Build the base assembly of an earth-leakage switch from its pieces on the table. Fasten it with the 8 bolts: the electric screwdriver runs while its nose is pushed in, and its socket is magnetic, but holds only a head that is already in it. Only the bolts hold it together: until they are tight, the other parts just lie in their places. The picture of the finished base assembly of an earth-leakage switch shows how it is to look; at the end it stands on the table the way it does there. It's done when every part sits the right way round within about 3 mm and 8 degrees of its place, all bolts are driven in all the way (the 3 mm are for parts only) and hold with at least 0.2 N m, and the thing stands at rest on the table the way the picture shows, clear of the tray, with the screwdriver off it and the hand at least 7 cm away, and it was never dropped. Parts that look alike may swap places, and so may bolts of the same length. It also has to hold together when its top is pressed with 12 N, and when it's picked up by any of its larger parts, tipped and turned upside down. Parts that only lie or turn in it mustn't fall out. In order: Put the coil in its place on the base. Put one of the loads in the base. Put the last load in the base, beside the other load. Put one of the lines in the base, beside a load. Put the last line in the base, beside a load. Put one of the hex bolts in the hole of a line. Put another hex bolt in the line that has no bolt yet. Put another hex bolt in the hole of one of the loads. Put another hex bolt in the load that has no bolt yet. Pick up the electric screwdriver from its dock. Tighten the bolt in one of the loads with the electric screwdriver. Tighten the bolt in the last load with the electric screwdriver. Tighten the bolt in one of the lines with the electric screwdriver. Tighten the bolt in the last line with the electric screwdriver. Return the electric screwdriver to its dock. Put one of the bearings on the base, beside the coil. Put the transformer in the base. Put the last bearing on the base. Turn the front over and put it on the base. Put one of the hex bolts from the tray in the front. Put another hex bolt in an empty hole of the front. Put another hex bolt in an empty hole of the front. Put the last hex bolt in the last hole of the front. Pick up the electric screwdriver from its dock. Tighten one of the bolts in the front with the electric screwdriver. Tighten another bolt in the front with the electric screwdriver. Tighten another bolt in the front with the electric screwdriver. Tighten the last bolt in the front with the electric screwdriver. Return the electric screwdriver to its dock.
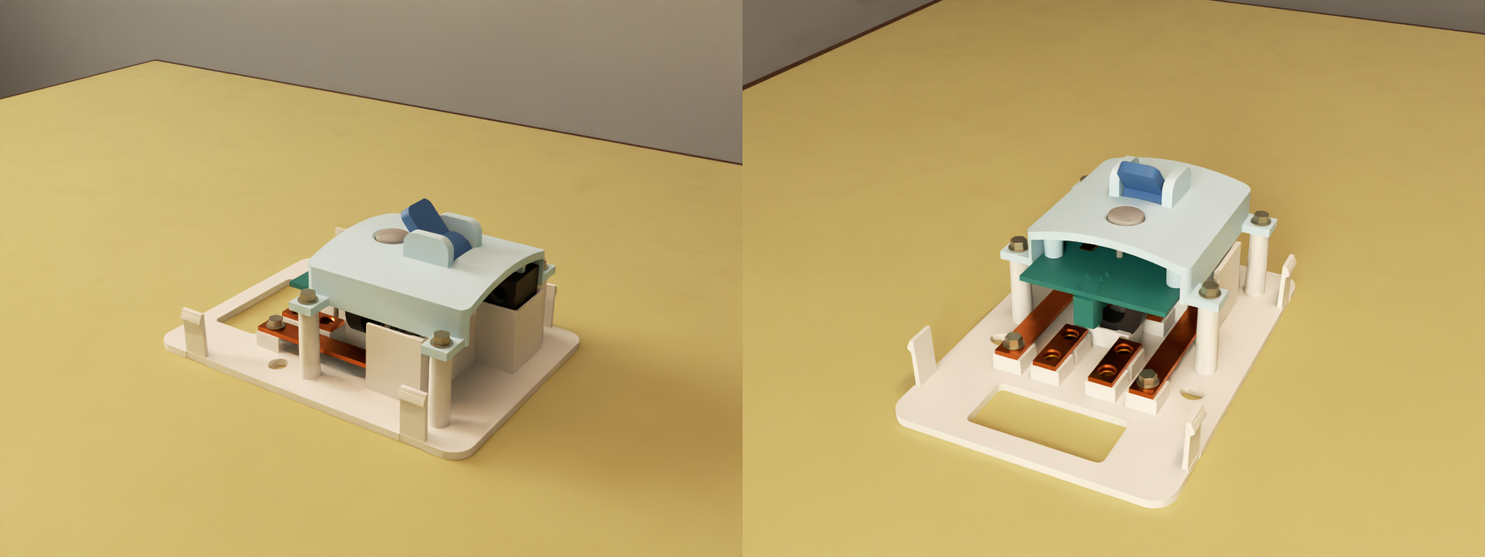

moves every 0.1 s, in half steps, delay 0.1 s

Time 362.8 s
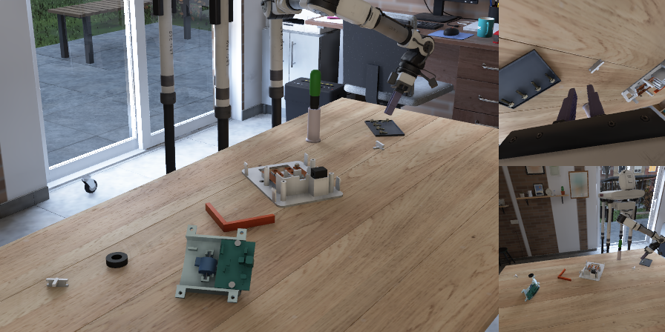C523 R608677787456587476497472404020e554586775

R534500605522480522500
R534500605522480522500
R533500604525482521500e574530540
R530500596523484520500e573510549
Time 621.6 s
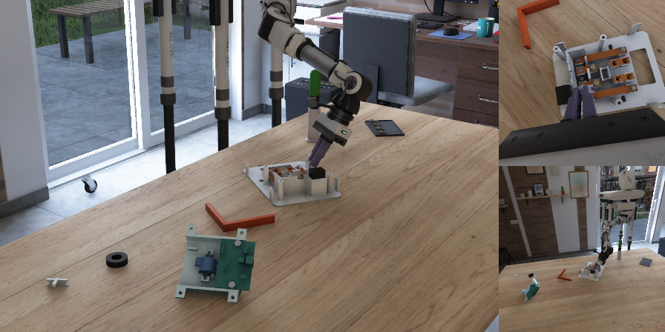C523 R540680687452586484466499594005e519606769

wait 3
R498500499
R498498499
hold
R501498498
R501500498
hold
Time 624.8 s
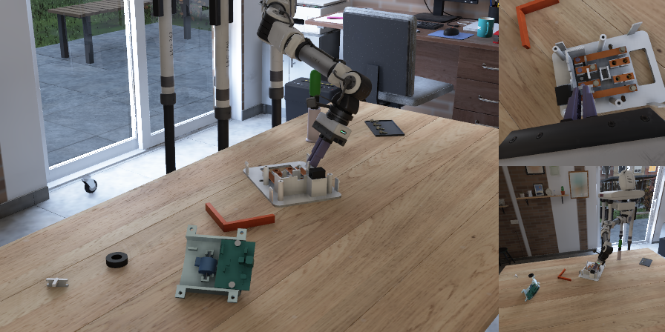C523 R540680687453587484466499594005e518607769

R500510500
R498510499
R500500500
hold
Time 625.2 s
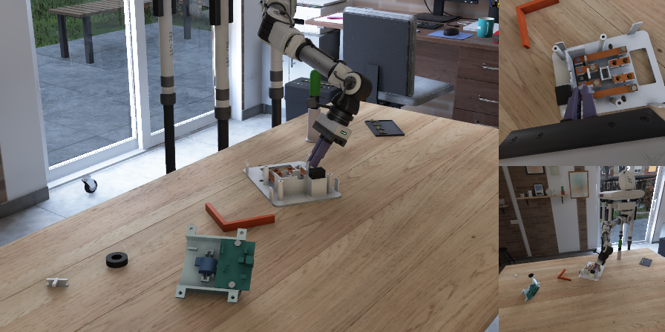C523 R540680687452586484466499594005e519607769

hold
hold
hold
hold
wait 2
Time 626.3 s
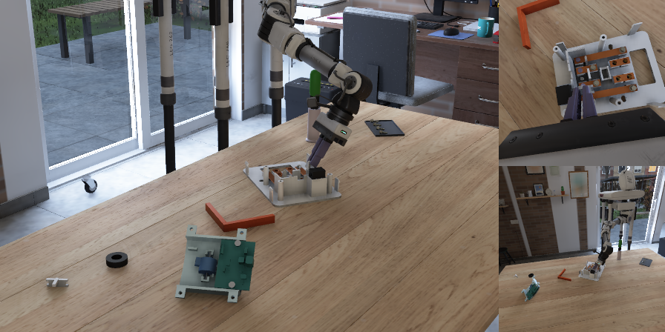C523 R540680687452586484466499594005e518607769

R498504499
R498504499
R500506500
R500510500
R500512500
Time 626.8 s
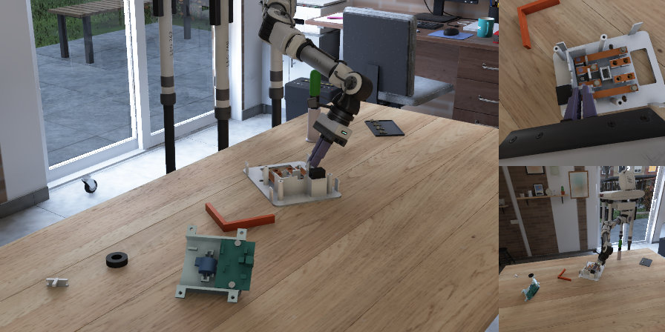C523 R540680687452586484467499594005e519607769

R501500498
R501500498
hold
hold
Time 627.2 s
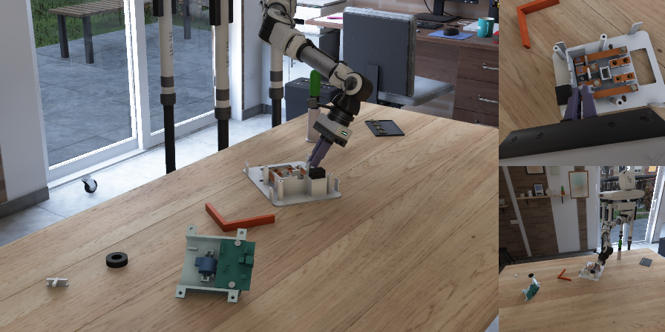C523 R540680687452586484467499594005e519607769

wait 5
R501496498
R500496500
R501498503
hold
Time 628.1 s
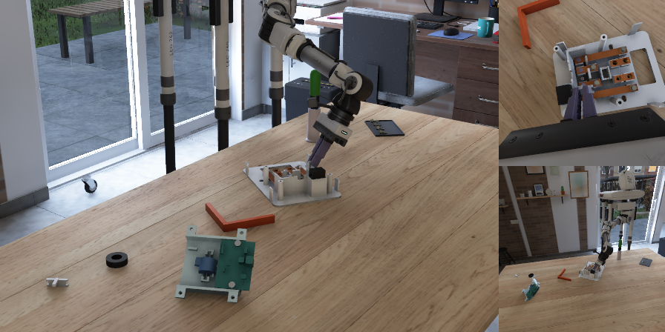C523 R540680687452586484466499594005e519607769

R499502502
R500504500
R500506500
R502506501
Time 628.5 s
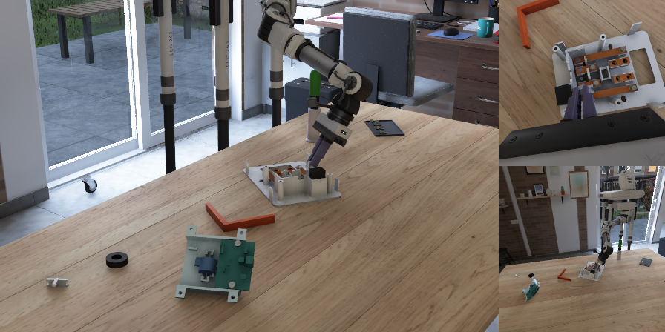C523 R540680687452586484466499594005e518607769

R500506500
hold
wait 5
R500504500501500498514
R500504500501500498510
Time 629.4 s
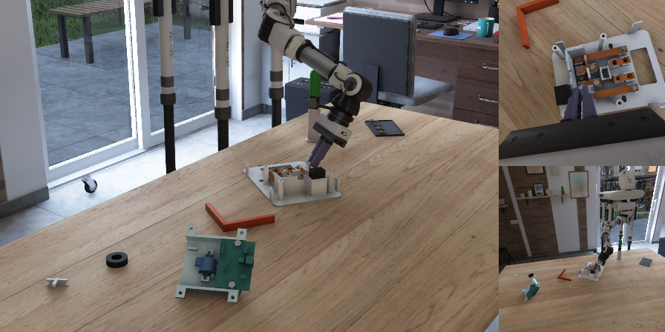C523 R540681687452586483467499594005e518608769

hold
hold
hold
R500502500
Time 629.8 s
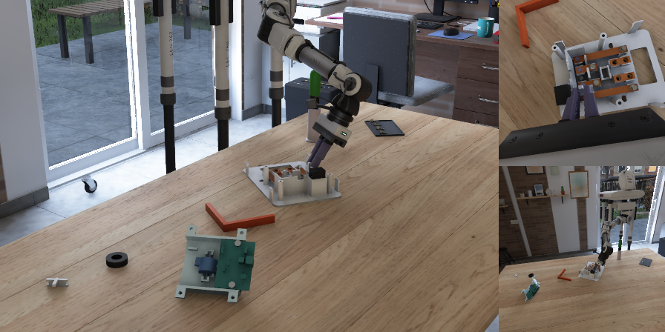C523 R540682687452586484467499594015e518608769

hold
R500494500
R500488500
R500482500
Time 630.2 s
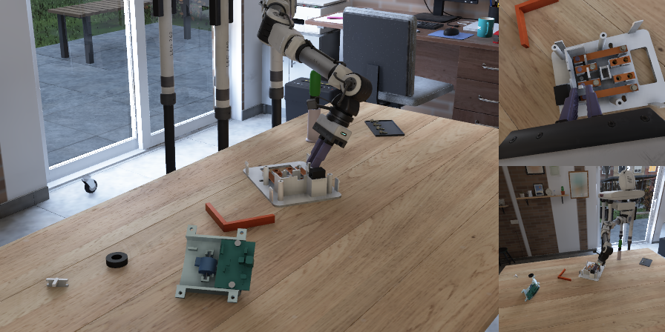C523 R540680687452586484466499594015e518607769

R500478500
R500478500
R500482500
R500490500
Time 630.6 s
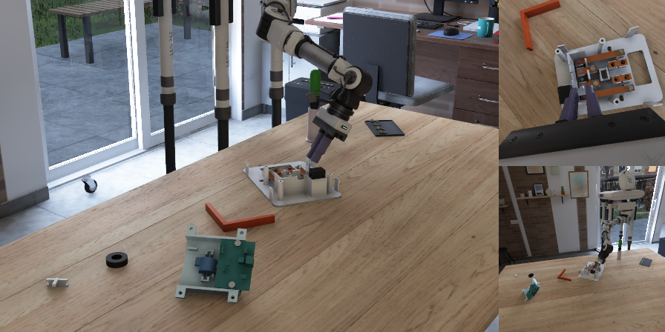C523 R540676687453586484466499594015e517605769

R500496500
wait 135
R500498500
R500490500
R500476500
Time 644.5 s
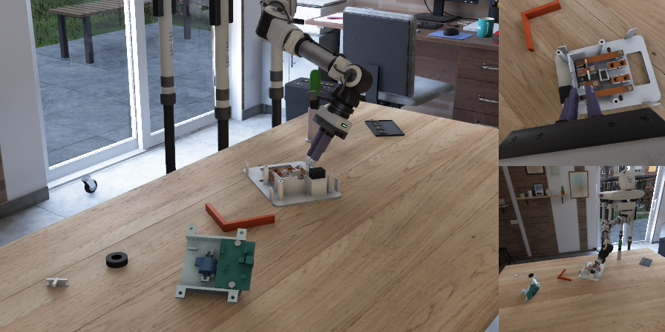C523 R540675687452586484466499594015e517605769

R500458500
R500444500e497466501
R500442500
R500448500
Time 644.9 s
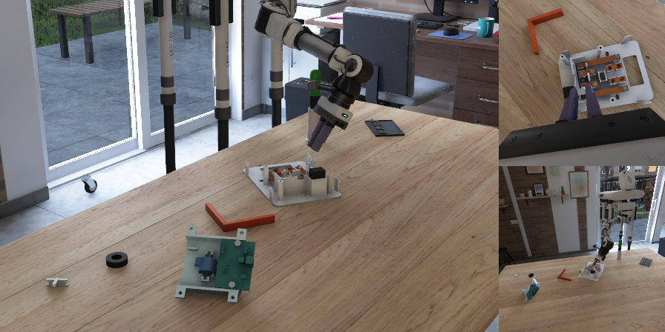C523 R540667687452586484467499594015e516600769

R499462502
R500476500
R500490500
hold
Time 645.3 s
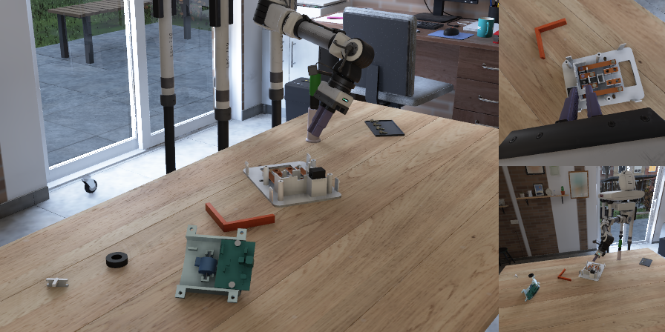C523 R540659687453587484466499594015e515596769

R500500500
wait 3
B500498500
B500496500
B501493500
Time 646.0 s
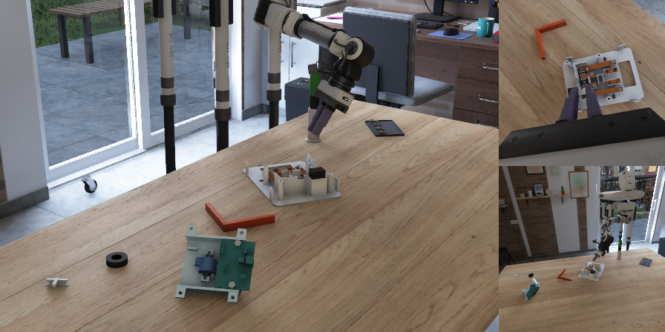C523 R540658687452586484466499594015e515595769

B501491500
B501489500
R500500500 B501488500
B502485500
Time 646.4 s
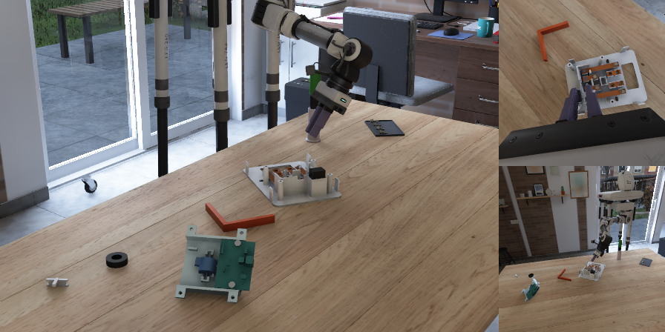C523 R537658683452586484466499594015e512595765

B502483500
B502481500
B502479500
B502477500
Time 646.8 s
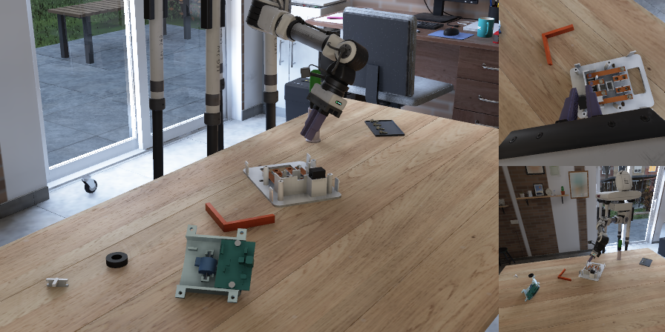C523 R534658678452586484466499594015e509595760

B502475500
B502474501
B503472501
B503470500
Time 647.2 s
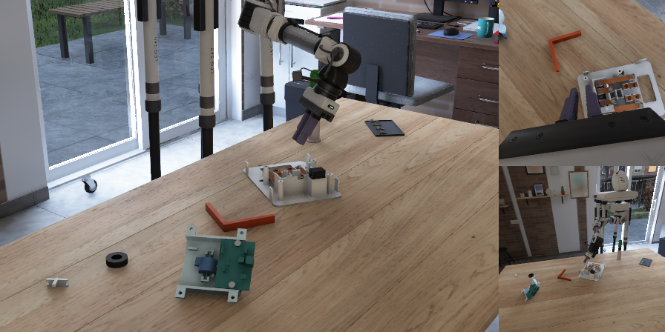C523 R528658669452586484466499594015e504595751

B503468500
B503467500
B503465500
B504464500
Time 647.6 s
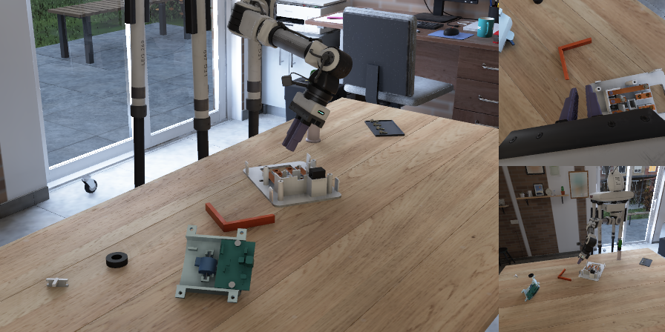C523 R520658656452586484466499594015e494595736

B504463500
B504461500
B504460501
B504459501
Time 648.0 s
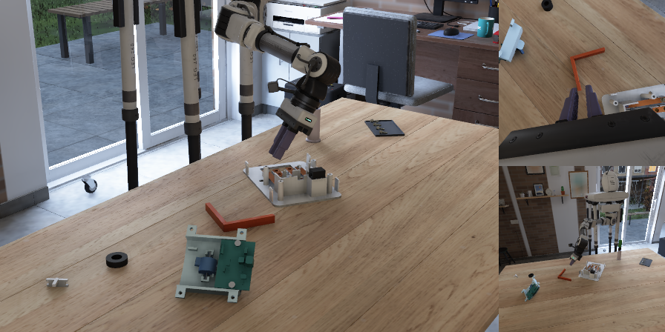C523 R512658644452586484466499594015e488595726

B504458500
B504457500
B504456500
B504455500
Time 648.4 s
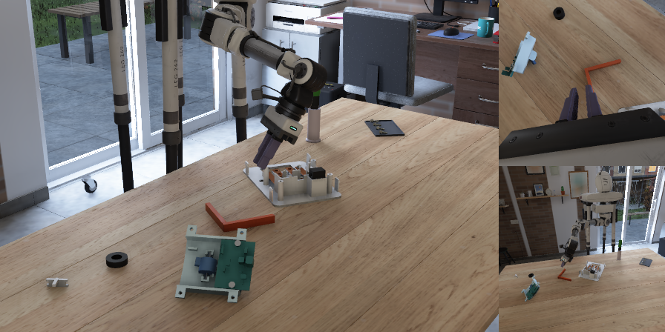C523 R501658627453586484466499594015e475595707

B504455500
B504455500
B505454501
B505453501
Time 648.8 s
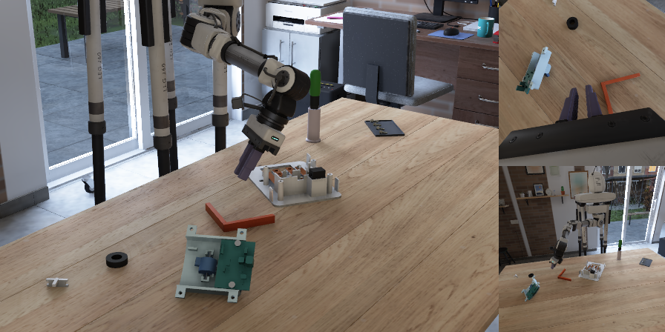C523 R492658612453586484466499594015e467595694

B505453500
B504454500
B504454500
B504453500
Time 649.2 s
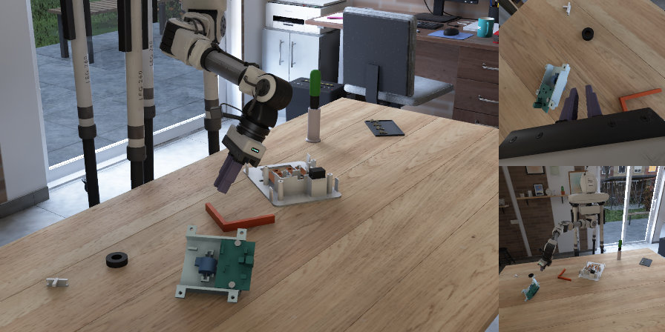C523 R480658593453586484466499594015e454595673

B505453500
B505454501
B504454501
B504455500
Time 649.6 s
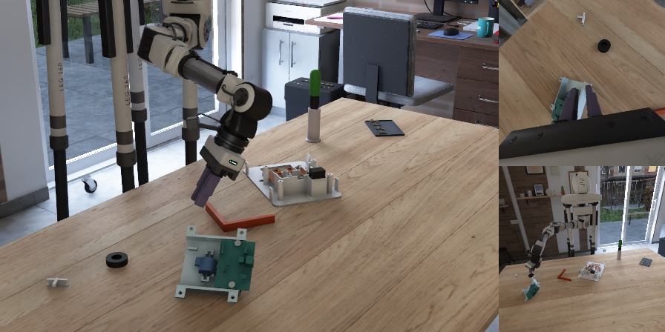C523 R471658578453587484466499594015e446595660

B504455500
B504456500
B504457500
B505458500
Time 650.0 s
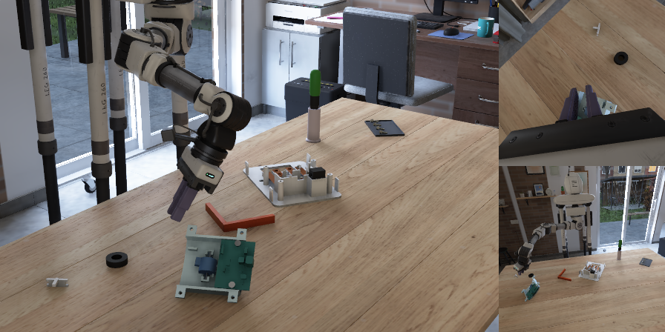C523 R460658562453586484466499594015e435595644

B504459501
B504460501
B504461500
B504462500
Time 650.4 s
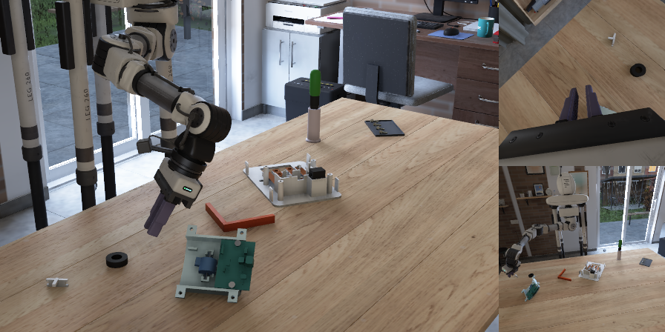C523 R450658545453586483466499594015e423595625

B503463500
B503465500
B503467500
B503468500
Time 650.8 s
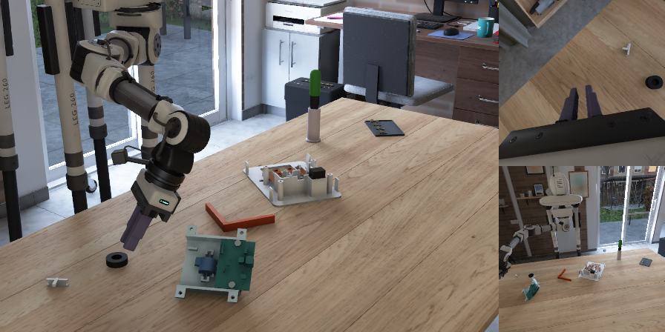C523 R442658533453587483466499594015e417595615

B503469500
B503471500
B503473500
B503475501
